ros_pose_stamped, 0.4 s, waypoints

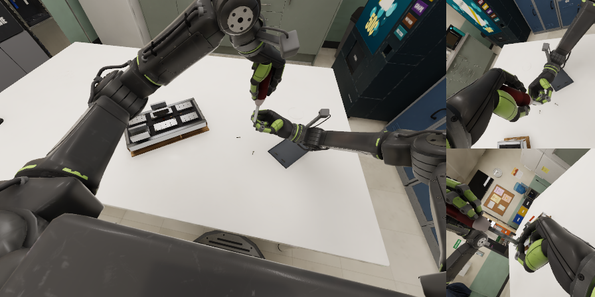R 475 -2 155, -57 80 18, 81 58 2, 0, tips 18 41 105, 19 54 107, 7 45 63, -10 43 56, -22 42 51. L 481 -10 273, -1 4 -100, -76 65 3, 26, tips 15 -22 124, 23 -63 125, 6 -64 126, -10 -43 57, -22 -42 51. Base. Head 12 56. Camera 94 14 558, 55 12 -83, 21 -98 0
right_pose: {position: {x: 0.4755, y: -0.0018, z: 0.1545}, orientation: {x: -0.287, y: -0.574, z: -0.358, w: 0.679}}
right_gripper: {position: 0.0000}
right_thumb: {thumb_x: 0.0177, thumb_y: 0.0413, thumb_z: 0.1055}
right_index: {index_x: 0.0189, index_y: 0.0535, index_z: 0.1073}
right_middle: {middle_x: 0.0069, middle_y: 0.0446, middle_z: 0.0629}
right_ring: {ring_x: -0.0102, ring_y: 0.0430, ring_z: 0.0559}
right_little: {little_x: -0.0222, little_y: 0.0415, little_z: 0.0507}
left_pose: {position: {x: 0.4812, y: -0.0100, z: 0.2731}, orientation: {x: -0.416, y: 0.909, z: 0.018, w: 0.002}}
left_gripper: {position: 0.0265}
left_thumb: {thumb_x: 0.0148, thumb_y: -0.0224, thumb_z: 0.1239}
left_index: {index_x: 0.0233, index_y: -0.0633, index_z: 0.1253}
left_middle: {middle_x: 0.0062, middle_y: -0.0644, middle_z: 0.1256}
left_ring: {ring_x: -0.0102, ring_y: -0.0427, ring_z: 0.0565}
left_little: {little_x: -0.0218, little_y: -0.0417, little_z: 0.0509}
base: {forward: 0.0000, left: 0.0000, turn_left: 0.000}
head: {pan: 0.207, tilt: 0.971}

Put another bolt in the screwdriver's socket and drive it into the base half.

right_pose: {position: {x: 0.4761, y: -0.0006, z: 0.1558}, orientation: {x: -0.287, y: -0.574, z: -0.358, w: 0.679}}
right_thumb: {thumb_x: 0.0181, thumb_y: 0.0462, thumb_z: 0.1025}
right_index: {index_x: 0.0200, index_y: 0.0498, index_z: 0.1049}
right_middle: {middle_x: 0.0068, middle_y: 0.0447, middle_z: 0.0629}
right_ring: {ring_x: -0.0104, ring_y: 0.0430, ring_z: 0.0565}
right_little: {little_x: -0.0217, little_y: 0.0417, little_z: 0.0511}
left_pose: {position: {x: 0.4813, y: -0.0097, z: 0.2743}, orientation: {x: -0.417, y: 0.909, z: 0.018, w: 0.003}}
left_gripper: {position: 0.0119}
left_thumb: {thumb_x: 0.0152, thumb_y: -0.0373, thumb_z: 0.1208}
left_index: {index_x: 0.0230, index_y: -0.0564, index_z: 0.1233}
left_middle: {middle_x: 0.0061, middle_y: -0.0582, middle_z: 0.1234}
left_ring: {ring_x: -0.0099, ring_y: -0.0420, ring_z: 0.0564}
left_little: {little_x: -0.0212, little_y: -0.0410, little_z: 0.0513}
base: {forward: 0.0000, left: -0.0001, turn_left: 0.000}
